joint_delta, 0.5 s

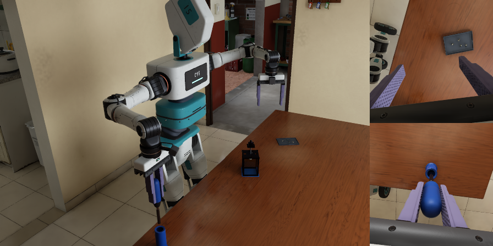R joints 114 79 -110 59 -88 95 -21, 396 -664 997, 0 1 -100, 0 -100 -1, 32. L joints 102 67 -94 113 97 -95 -14, 410 318 1000, 0 0 -100, 86 50 0, 109. Torso joints 379. Base. Camera 1050 -1384 1700, -53 74 -41, 82 56 -5

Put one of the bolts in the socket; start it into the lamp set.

R497498504499499502500490 L495502497502495506500500 T505 B500500500
